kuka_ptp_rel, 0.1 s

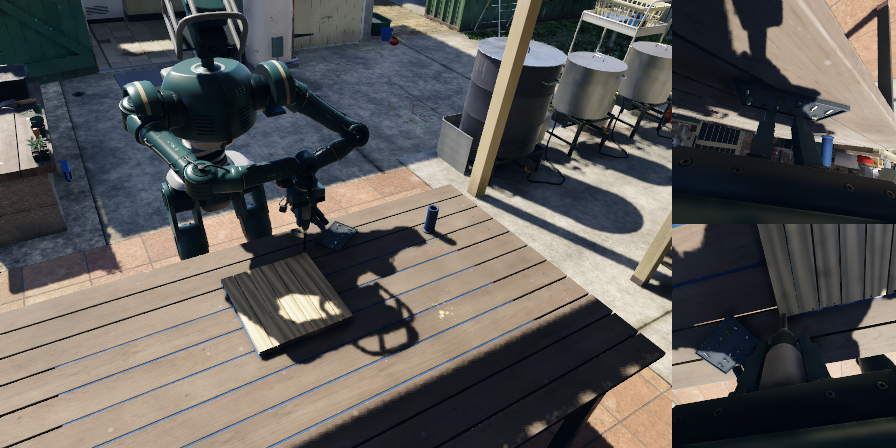R joints 74 -9 -88 75 74 -91 88, 392 138 165, 1 0 -100, -6 -100 0, 34. L joints 43 51 -114 127 -12 -103 -49, 301 267 42, 65 40 -64, -52 85 0, 20. Torso joints 441. Base. Camera 1442 -494 1104, -64 46 -61, 54 84 6

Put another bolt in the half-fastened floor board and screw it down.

R: PTP_REL {A1 -0.20, A2 0.05, A3 -0.15, A4 0.11, A5 -0.15, A6 0.14, A7 0.10}
R: GRIP(24.1)
L: PTP_REL {A1 0.29, A2 0.38, A3 -0.22, A4 -0.23, A5 -0.20, A6 0.93, A7 -0.23}
